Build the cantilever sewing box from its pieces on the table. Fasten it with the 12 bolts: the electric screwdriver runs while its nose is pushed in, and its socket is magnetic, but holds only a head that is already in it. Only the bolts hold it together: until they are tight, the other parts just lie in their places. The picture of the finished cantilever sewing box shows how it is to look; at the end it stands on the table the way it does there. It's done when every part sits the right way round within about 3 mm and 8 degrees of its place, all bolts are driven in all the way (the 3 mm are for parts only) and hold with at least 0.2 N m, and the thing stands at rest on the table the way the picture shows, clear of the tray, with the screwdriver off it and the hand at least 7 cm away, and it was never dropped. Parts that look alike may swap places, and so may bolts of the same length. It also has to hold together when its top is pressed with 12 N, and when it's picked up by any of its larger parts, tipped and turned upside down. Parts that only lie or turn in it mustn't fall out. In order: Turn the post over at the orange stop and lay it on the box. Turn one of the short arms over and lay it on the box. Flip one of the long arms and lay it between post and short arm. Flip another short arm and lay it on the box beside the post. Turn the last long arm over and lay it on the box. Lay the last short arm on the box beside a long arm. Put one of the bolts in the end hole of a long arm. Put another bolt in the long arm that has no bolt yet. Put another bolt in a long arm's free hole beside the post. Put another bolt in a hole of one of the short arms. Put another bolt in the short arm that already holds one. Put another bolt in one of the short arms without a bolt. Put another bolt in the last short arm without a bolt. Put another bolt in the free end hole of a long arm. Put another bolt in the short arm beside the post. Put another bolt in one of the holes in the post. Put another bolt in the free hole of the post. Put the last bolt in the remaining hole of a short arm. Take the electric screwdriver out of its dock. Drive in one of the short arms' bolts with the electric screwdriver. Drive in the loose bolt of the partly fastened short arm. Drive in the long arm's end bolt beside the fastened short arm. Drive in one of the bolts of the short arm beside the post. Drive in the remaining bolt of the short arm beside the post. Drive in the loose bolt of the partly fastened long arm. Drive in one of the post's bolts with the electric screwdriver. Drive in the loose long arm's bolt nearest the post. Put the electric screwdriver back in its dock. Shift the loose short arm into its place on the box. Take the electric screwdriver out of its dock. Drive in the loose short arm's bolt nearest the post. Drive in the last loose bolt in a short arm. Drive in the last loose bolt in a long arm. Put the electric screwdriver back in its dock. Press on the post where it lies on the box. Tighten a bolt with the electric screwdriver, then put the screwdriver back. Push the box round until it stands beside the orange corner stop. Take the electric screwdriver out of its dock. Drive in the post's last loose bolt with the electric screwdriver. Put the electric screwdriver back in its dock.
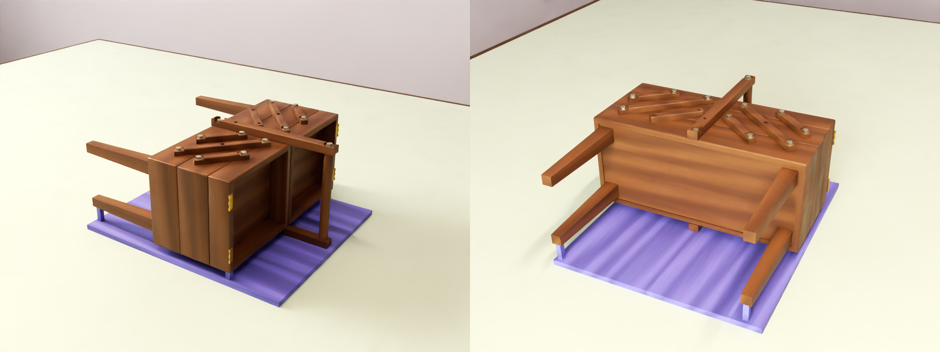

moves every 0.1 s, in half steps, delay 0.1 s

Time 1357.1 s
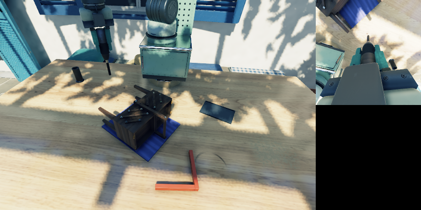C541 R453553387500600500410500456032e491441435

R583492430500480500500
R579494432499480498500
R579496432499480498500
R578498430500482500500
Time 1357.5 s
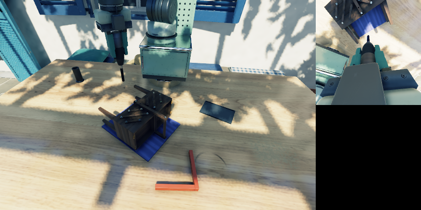C541 R470552373500600500417500444032e494442431

R579500432500482500500
R581500431499480498500
R578502430499480498500
R578504430500480500500
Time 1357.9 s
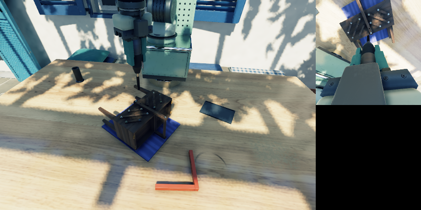C541 R487552359500600500426500433032e496444423

R578508433498482501500
R571512440498484501500
R556518450499486498500
R544522461499488498500
